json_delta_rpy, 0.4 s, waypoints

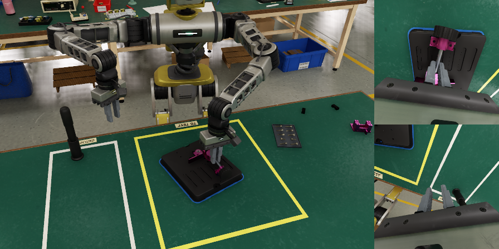R 439 -290 203, 0 0 -100, 74 -67 0, 23. L 549 53 71, 3 -2 -100, 30 -95 3, 8. Base. Camera 1365 -127 841, -80 8 -60, 10 99 0

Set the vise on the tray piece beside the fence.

{"right": {"position": {"x": -0.1, "y": 0.0, "z": 0.0}}, "left": {"position": {"x": 9.4, "y": 1.3, "z": -6.2}, "rotation": {"roll": 1.3, "pitch": 1.2, "yaw": 10.5}, "grip": 0.00}, "base": {"forward": 0.0, "left": 0.1, "turn_left": 0.0}}
